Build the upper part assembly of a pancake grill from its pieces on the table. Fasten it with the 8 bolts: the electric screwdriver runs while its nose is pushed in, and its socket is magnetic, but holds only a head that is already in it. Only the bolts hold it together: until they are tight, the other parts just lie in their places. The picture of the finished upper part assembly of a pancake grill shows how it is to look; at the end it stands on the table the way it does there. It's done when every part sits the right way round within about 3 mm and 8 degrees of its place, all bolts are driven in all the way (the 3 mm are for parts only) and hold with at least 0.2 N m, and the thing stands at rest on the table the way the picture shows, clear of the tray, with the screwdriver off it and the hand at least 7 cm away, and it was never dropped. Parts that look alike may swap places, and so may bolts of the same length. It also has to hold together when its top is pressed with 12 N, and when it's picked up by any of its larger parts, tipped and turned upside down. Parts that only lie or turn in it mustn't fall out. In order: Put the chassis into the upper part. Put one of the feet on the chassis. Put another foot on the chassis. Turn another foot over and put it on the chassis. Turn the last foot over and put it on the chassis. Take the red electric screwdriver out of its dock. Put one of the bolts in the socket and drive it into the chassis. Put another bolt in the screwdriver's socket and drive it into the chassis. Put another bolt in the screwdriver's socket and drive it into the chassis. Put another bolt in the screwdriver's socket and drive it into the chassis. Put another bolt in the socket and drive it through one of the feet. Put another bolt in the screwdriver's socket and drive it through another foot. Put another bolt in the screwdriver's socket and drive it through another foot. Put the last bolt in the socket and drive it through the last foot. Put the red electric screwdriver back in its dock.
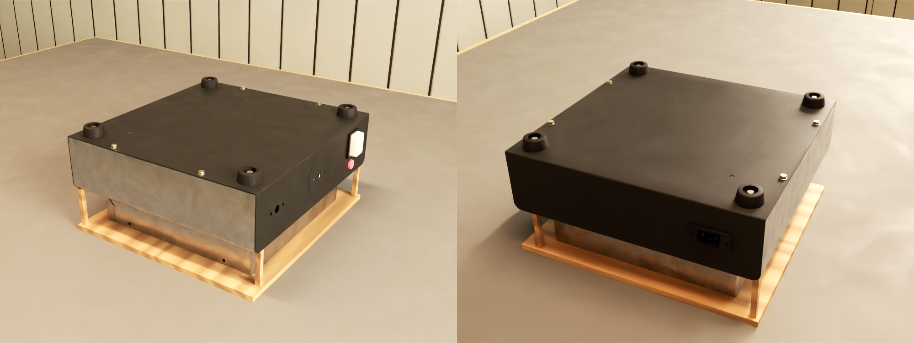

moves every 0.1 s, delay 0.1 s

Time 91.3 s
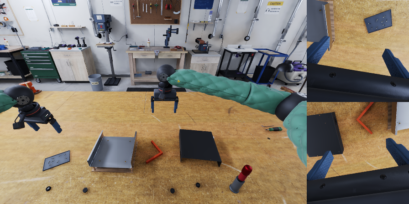C533 R518613398500600500400500500110e634572348 L375622370501599517401499511110e311556251

L521493528514510499500
L523492530515511499500
L527490531516513500500
L530488531517514500500
L535485532519515499500
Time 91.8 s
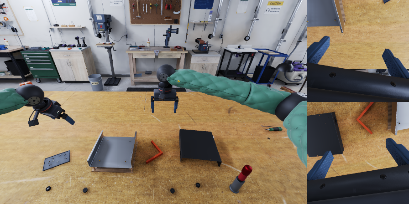C533 R518613398500600500400500500110e634572348 L386619386507591541405494531110e312555258

L539483532520517499500
L542481530521519500500
L545477528523521502500
L546472527526523504500
L548468526529527507500
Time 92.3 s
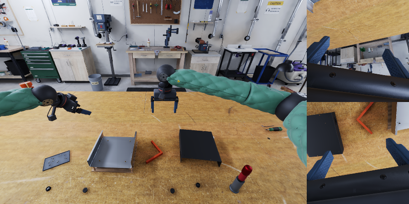C533 R518613398500600500400500500110e634572348 L407609404525570566421475556110e315554268

L547464522533529511500
L547460516536529514500
L547458509537529517500
L548458503538529518500
L549459496540529519500
